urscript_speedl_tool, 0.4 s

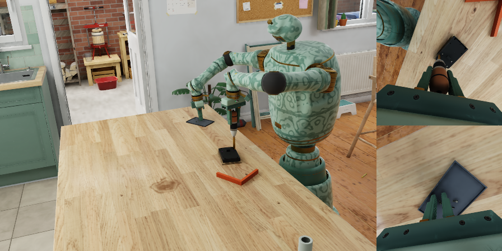R 30 788 2121, 10 99 2, 18 0 -98, 13. L 178 632 1637, -1 100 3, -84 1 -54, 35. Base. Camera 1566, -2 37 93, 100 6 0

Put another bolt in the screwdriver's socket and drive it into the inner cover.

speedl(in_tool([0.000, 0.000, 0.000, 0.00, 0.00, 0.00]), a=5) # right
rq_move(225) # right
speedl(in_tool([0.000, 0.000, 0.002, 0.00, 0.00, 0.00]), a=5) # left
rq_move(254) # left
set_base([0.000, 0.000, 0.000])
